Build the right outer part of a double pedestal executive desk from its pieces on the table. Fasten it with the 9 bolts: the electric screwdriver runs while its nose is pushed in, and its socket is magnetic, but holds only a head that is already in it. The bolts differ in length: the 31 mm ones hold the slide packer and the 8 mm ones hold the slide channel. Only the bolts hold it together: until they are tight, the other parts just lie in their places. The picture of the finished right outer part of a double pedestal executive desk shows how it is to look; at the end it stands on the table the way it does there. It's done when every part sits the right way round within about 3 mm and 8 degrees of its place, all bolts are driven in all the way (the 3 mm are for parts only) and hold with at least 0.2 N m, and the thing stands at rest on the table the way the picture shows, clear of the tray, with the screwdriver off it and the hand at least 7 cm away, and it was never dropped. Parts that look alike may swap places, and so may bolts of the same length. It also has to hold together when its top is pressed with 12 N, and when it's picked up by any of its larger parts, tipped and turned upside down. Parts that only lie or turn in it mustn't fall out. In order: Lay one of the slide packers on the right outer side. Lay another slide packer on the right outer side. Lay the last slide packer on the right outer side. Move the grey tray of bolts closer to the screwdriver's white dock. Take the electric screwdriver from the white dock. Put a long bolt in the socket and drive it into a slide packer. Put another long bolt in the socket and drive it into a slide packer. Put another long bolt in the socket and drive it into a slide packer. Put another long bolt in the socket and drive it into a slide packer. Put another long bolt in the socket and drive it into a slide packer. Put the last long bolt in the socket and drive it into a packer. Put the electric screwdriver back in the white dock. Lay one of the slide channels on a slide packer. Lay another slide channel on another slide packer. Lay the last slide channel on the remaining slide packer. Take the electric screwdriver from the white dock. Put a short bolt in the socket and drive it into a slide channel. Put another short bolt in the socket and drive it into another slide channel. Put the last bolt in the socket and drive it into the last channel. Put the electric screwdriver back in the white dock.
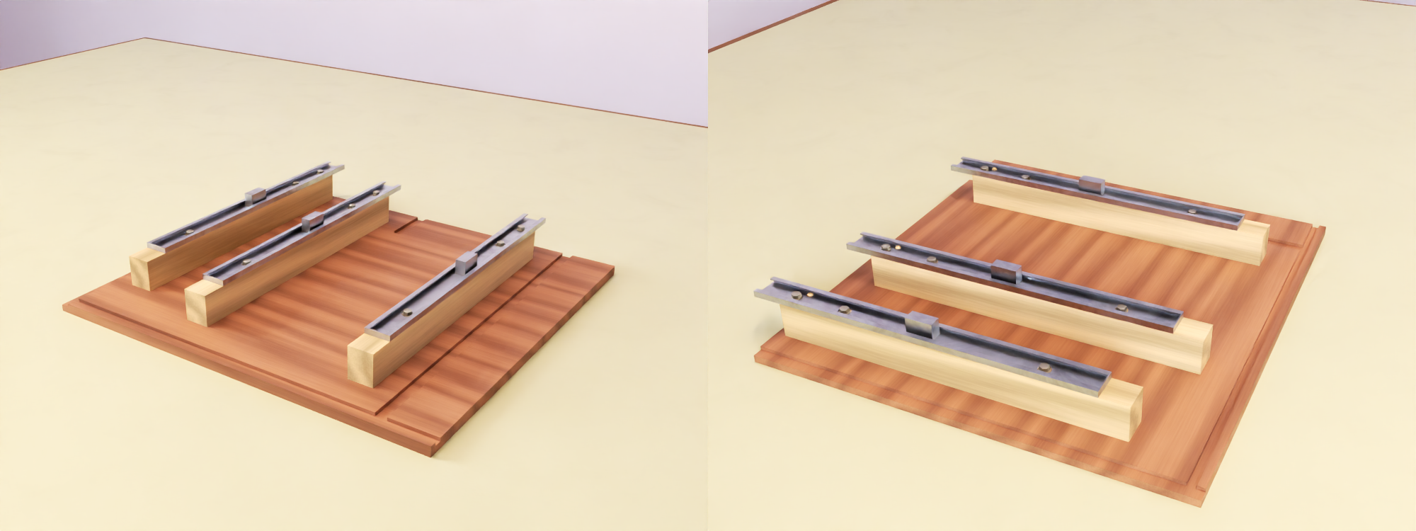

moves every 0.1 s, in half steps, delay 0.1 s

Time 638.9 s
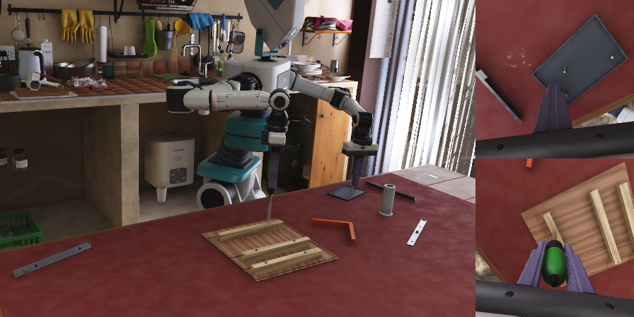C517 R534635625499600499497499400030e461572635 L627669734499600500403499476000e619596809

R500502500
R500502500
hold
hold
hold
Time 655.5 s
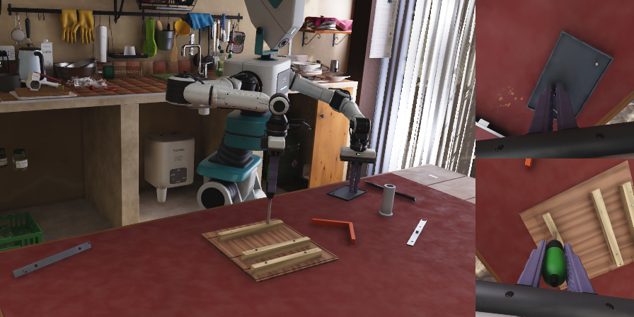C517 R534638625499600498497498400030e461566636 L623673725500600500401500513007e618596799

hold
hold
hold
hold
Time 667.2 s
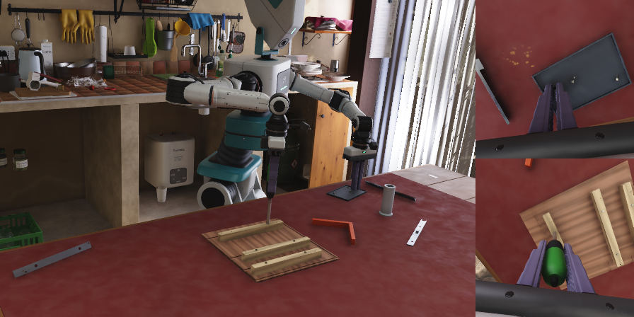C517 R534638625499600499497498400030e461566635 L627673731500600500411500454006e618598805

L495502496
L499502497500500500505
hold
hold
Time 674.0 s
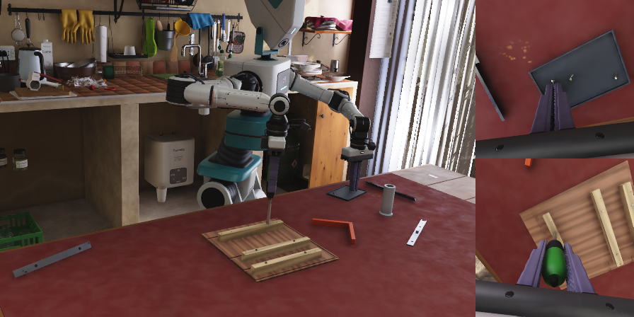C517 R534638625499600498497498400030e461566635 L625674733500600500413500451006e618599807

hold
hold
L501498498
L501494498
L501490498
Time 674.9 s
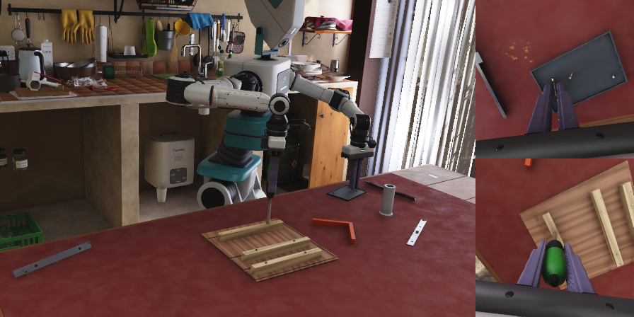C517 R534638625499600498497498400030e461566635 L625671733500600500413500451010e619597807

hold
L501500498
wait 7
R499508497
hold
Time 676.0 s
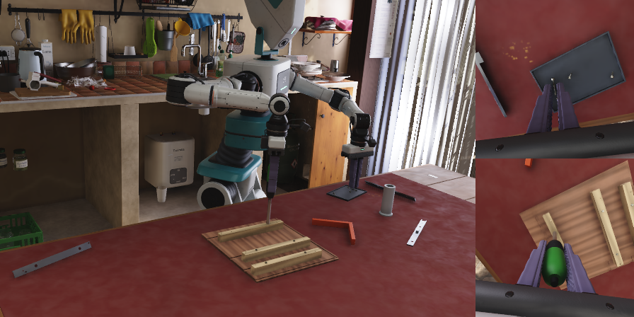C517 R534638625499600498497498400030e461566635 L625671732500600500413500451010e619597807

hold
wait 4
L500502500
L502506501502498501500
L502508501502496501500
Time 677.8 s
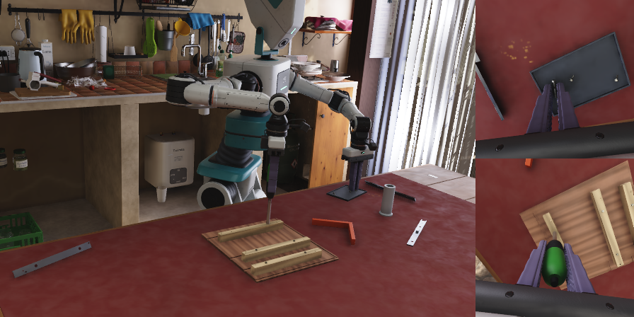C517 R534638625499600499497499400030e461566635 L625674733500600500414500448010e618599807

L501502498500500500507
L500502500500500500497
hold
hold
L500502500500500500507
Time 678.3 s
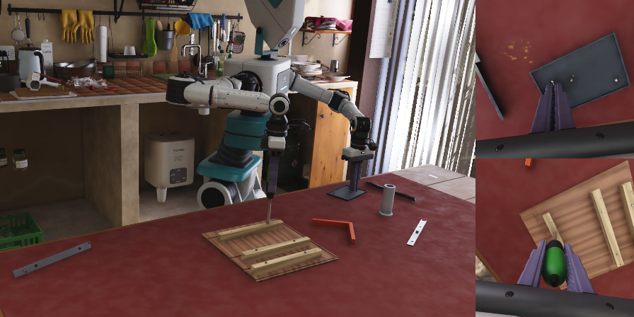C517 R534638625499600499497499400030e461566635 L626674733500600500414500448002e618599807

L499502497500500500507
hold
hold
hold
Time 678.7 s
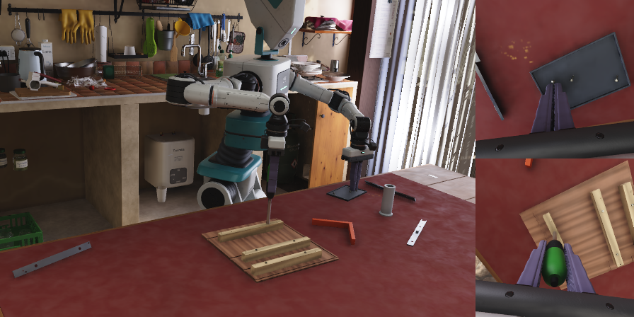C517 R534638625499600499497499400030e461566635 L625674732500600500414500448002e618599807

hold
hold
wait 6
R495506491509500495500
R488500477521500488500
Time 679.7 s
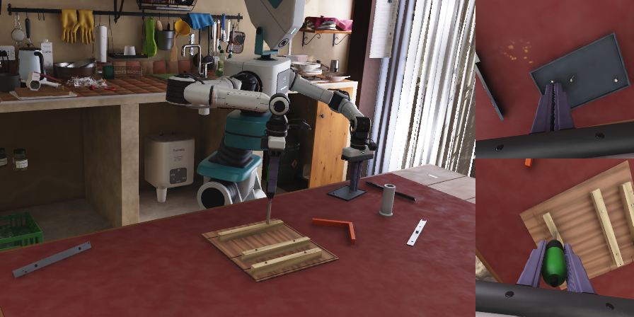C517 R534638624500600501497501400030e460566636 L625674732500600500414500448002e618599807

R484500468530500483500
R483506466532500484500
R482510468532500484500
R484514468530500483500
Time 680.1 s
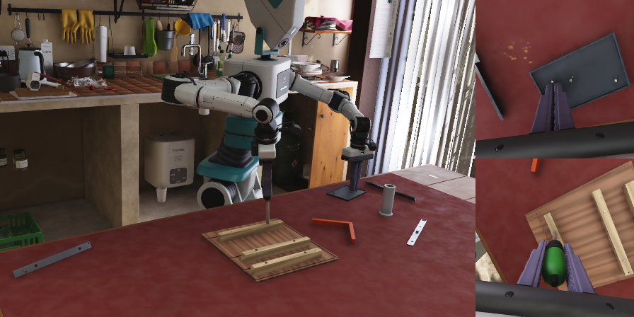C517 R530638617514596526499526404030e457567638 L625674732500600500414500448002e618599807

R488494477520500489500
R495462491508500497500
R501454498e497504501
R500476500
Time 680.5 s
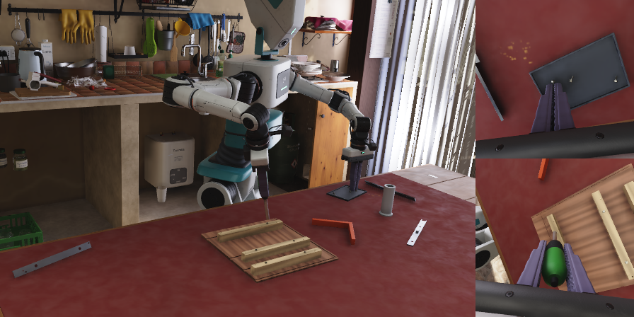C517 R528633614518592535500535406030e458568637 L625674732500600500414500448002e618598807

hold
hold
hold
hold
hold
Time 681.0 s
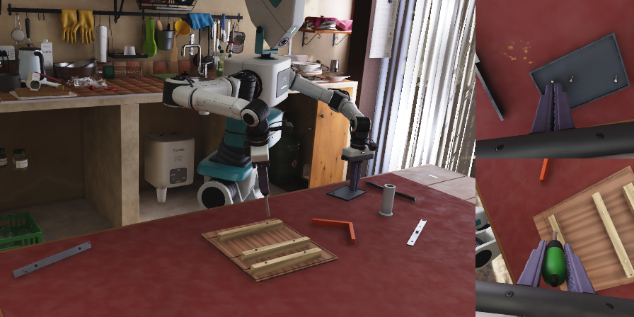C517 R528632614519592535500536407030e458568637 L625674732500600500414500448002e618598807

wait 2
L500500500
R513496506498498499500 L499488502
R532492517496494498500 L499470502
R552488526496490498500 L500456500497500501500
R567486532495488498500 L500452500496502500500
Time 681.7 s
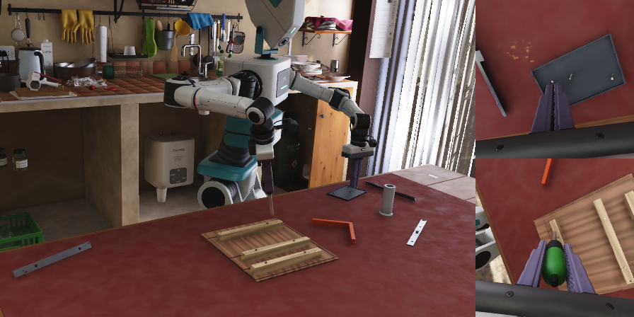C517 R535631617518592534504534406030e461568635 L625668732500600499414499448002e619596808

R577484537492486499500 L501456498489504500500
R582482542490484498500 L498462495483504499500
R584482547491484496500e556514468 L498476495477506496500
R583480549493484497500 L498490495474508495500
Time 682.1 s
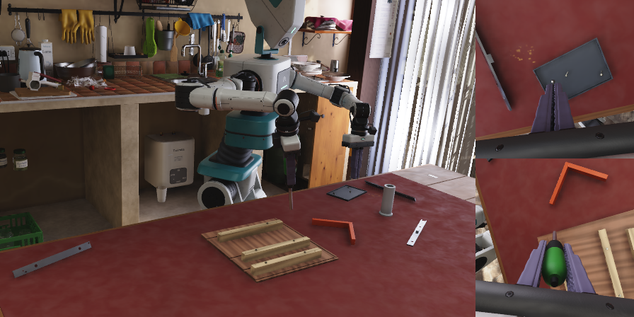C517 R553628626515594529516527405030e471570629 L625660731502599487413495452002e619594815

R580480552493482497500 L496496494471508496500
R576480554493482497500 L496496494469508495500
R572482559492482499500 L496496494469508495500
R570482563490482498500 L496494494469506495500
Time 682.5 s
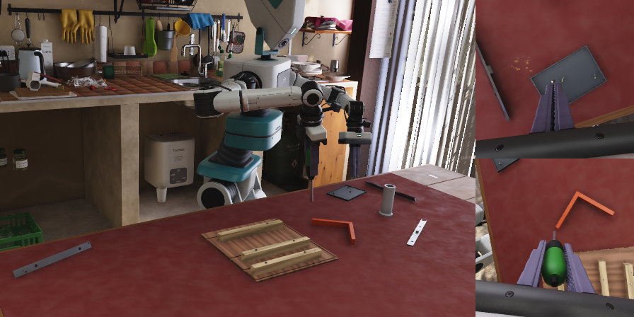C517 R570624639513596525529521407030e488572622 L624659730504594465409489459002e617598829

R568480564491482496500 L495494496470508493500
R565478565492482499500 L494496495470508493500
R563478568492482499500e596498495 L494494495470506493500
R564480573492482499500 L493494497469506490500
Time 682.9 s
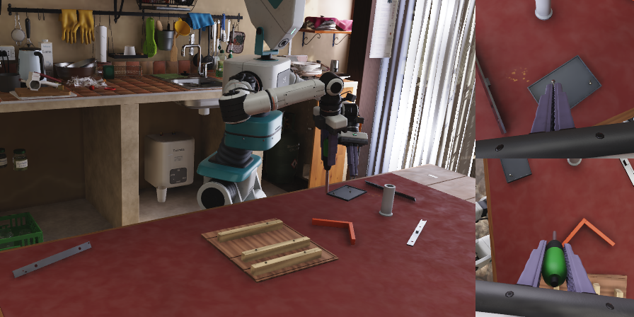C517 R584619653510597520542514410030e508573620 L623658729506583445407485467002e611601841

R561482578492480499500 L493494497469506490500
R558482581492480499500e604488518 L492494499471506491500
R552478583492482499500 L494492499471506491500
R544476586494482499500 L491492500469506490500
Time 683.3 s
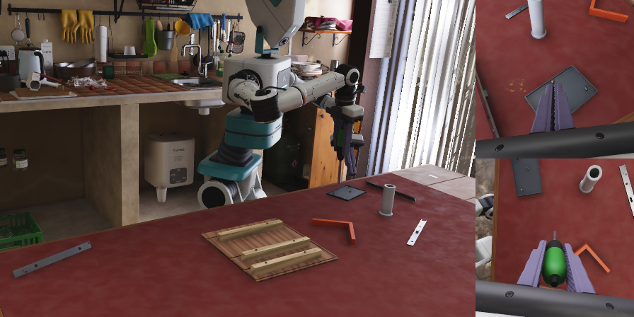C517 R597615671508599515555508417030e531571624 L621656728509568427404486475002e604603852

R540478586493480501500 L491492500469506490500
R538480585493480501500 L491490500470504489500
R535480588493480501500e585474554 L490492502470504489500
R530480593493480501500e577464559 L488490503470504489500
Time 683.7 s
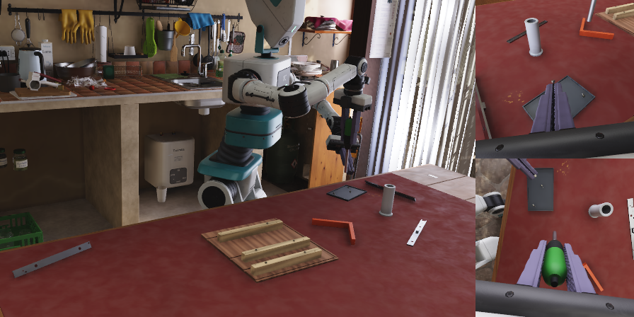C517 R606611691505599510567504426030e551567634 L619654728510549413402489482002e597605859

R526480593494482499500e568452564 L488490503470504489500
R523480594494482499500 L488488503470502489500
R521480595493482501500 L489490506472500489500
R516482595495482502500e554458579 L490490507472502489500
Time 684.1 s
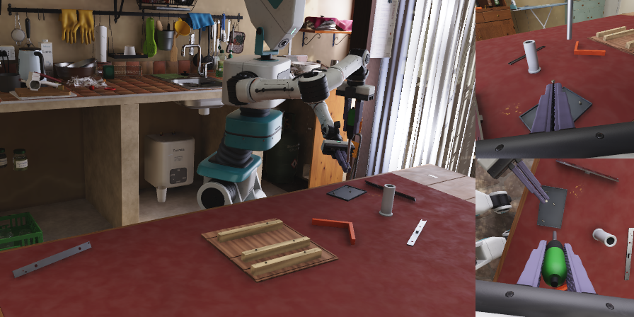C517 R611607711502600504577501436030e567559650 L616652729512528405401494486002e598602861

R511484588496484500500e539452575 L489490506472502489500
R507486576496486500500 L485490504476502489500
R506492560497488501500 L488494503482502492500
R504496544497492501500 L493494501486502496500
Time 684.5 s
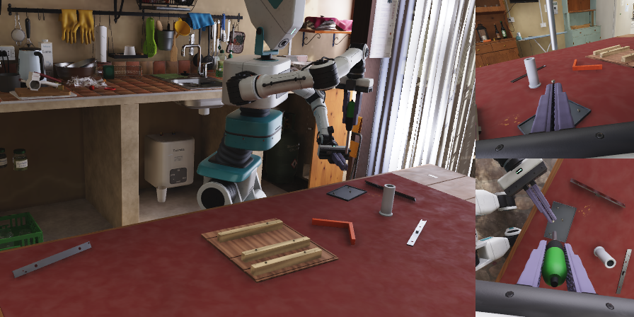C517 R613604729501600500584500445030e574552665 L613650731511509401401499489002e598603860

R502502525500496500500 L496498500492500499500
R500504511500498500500 L497498501496500498500
hold
R500500500
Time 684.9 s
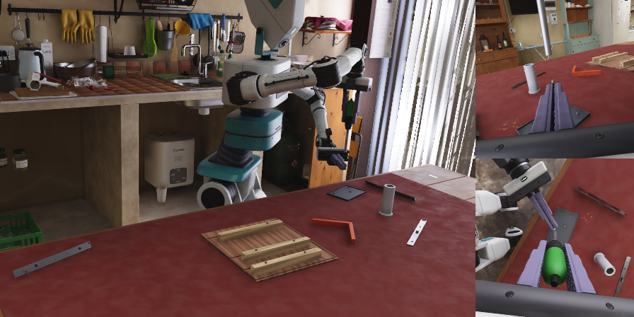C517 R613605732500600500585500447030e576552668 L613650731511505401401500489002e598604859

hold
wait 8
R500502500
R501514503
R501526503
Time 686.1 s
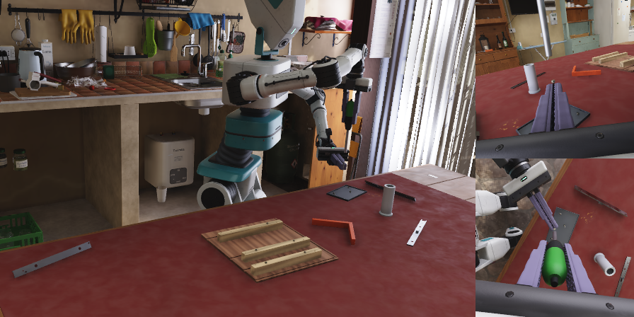C517 R613606732501600500585499447030e576552668 L613650731511505401401500489002e598604859

R500530500
R498530499
R500526500
R500520500
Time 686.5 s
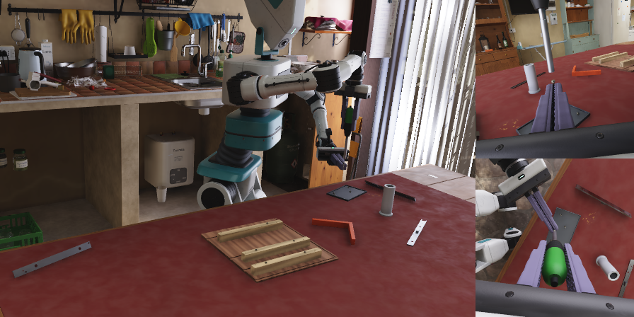C517 R613613732501600500585499447030e576556667 L613650731511505401401500489002e598604859

R498514499
R498510499
R500508500
R502506501
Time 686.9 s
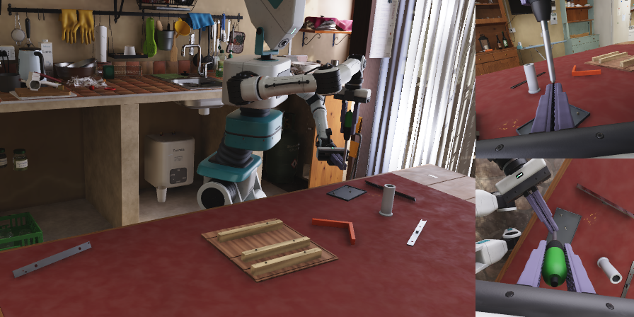C517 R613616732500600500585500447030e576557667 L613650731511506401401500489002e598604859

R500508500
R500510500
R500512500
R499514502 L501492498
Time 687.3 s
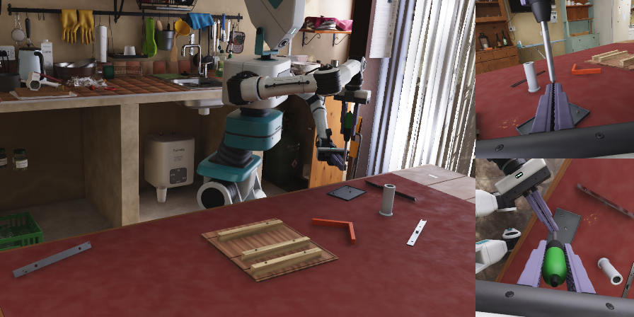C517 R613617732500600500585500447030e577558667 L613651731511506401401500489002e598604860

R499516502
R500512500
R500510500
L499492497496500498490
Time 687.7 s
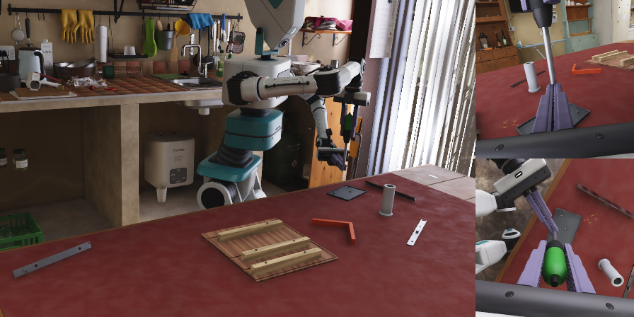C517 R613619732501600500585499447030e577559667 L613651731511506401401500489002e598603859

hold
R499506502 L500494500
R498498499
R498494499
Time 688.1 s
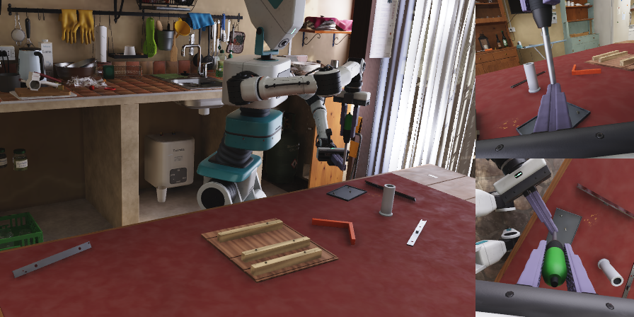C517 R613618732500600500585500447030e577558667 L613650731511505401401500489000e598604859

R497496501
R500498500 L500498500500500500500
hold
L500500500500500500507
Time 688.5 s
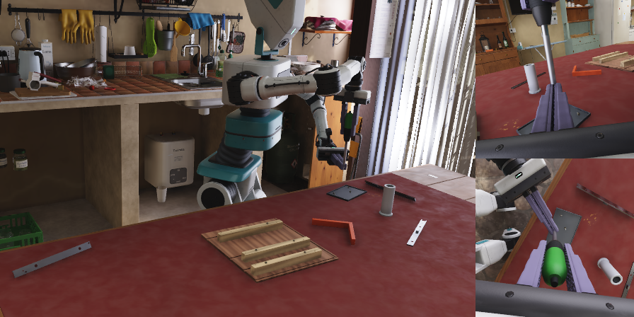C517 R613617732500600500585499447030e577558667 L613650731511505401401500489002e598604860

hold
hold
hold
hold
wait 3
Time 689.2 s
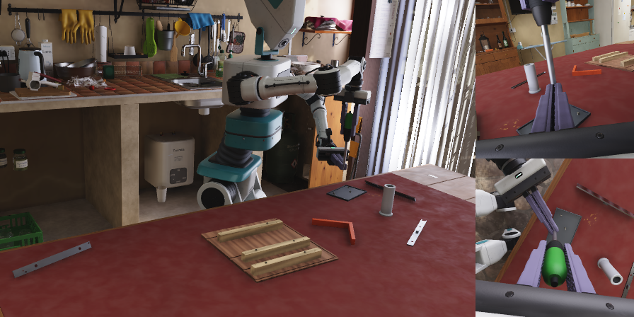C517 R613617732500600500585499447030e577558667 L613650731511505401401500489002e598604859

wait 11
L500500500498500499518
hold
hold
hold
hold
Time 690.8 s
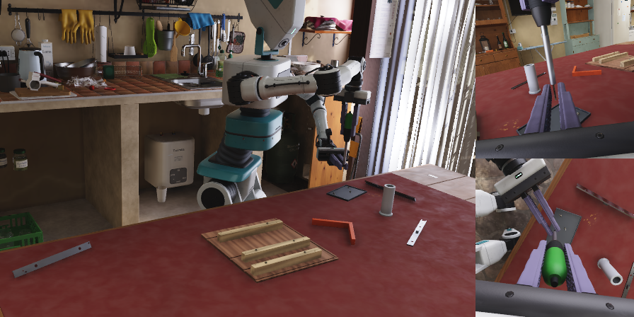C517 R613617732501600500585499447030e577558667 L613650731511504401401501489020e598604859

R500496500 L499502506
R500494500 L497504512
R500492489500502500500 L497504516502500501500
R503492475502504501500 L501506518
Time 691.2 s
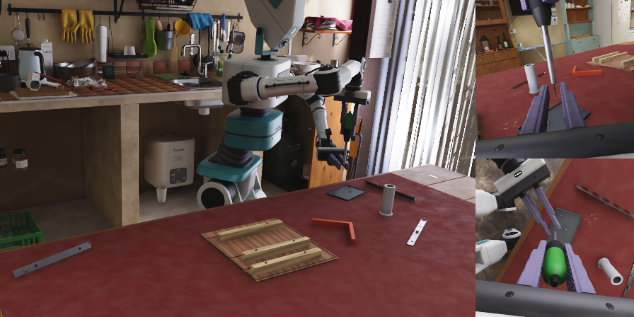C517 R613617732500600500585500447030e576558666 L612650732511505401401500489020e598603861

R505492454504506500500 L505506518504500500500
R507494435504508500500 L508506517507498499500
R509496418506510501500 L513504515509498500500
R508498405508512501500 L517504512512498499500
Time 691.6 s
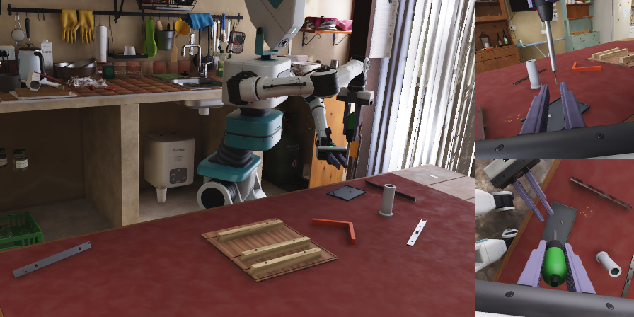C517 R614616721501600503582501443030e571559655 L614651736512509401401501488020e597600863

R503502396506514501500 L520506509516498498500
R497504395506514501500 L524504504518498499500
R491506399506512501500 L527504503520496500500
R486506399504512500500e434508442 L529504504522496499500
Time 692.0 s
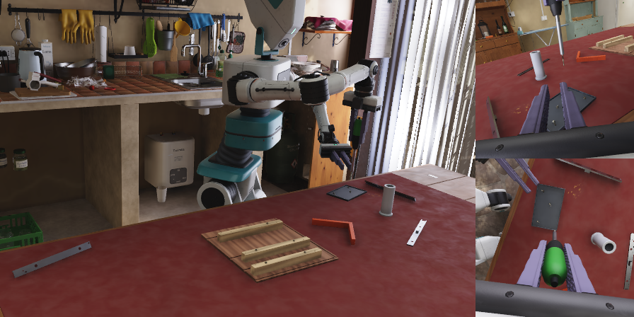C517 R615616698501600509576506435030e558563640 L619652738514521403401503486020e597596865

R478508402503514499500 L530504507522498499500
R470510405504514500500 L529504509522498501500
R465512407504514500500 L527506512522496501500
R463510408503514499500 L525504513522496501500
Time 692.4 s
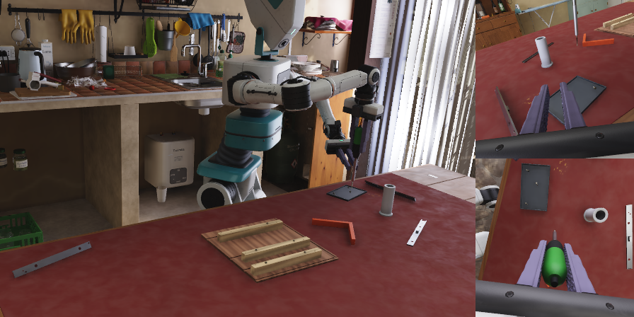C517 R610619676503599513568508427030e542566629 L625654740516537408401506485020e598592865

R457508410502514501500 L523502517522498501500
R454508409502514501500 L523502517523498502500
R448510411500514500500 L522502519523496502500
R443510417500512500500 L520504520523498502500e505482498
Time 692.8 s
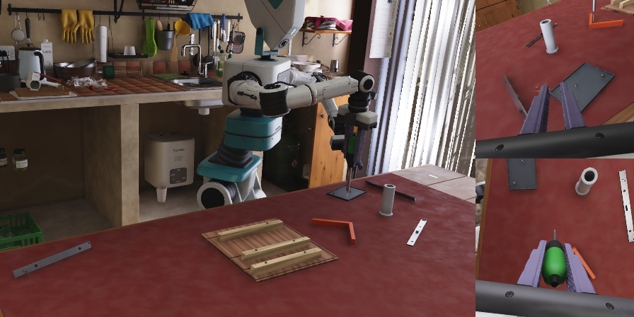C517 R600621656505599515560509421030e525569622 L631654743518552416402508483020e601585865

R436508423500512500500 L521502522522498501500
R431508425500514500500 L521502522521498503500
R425510429499514502500 L517504525523498504500
R421510431499514502500 L514502526523498504500
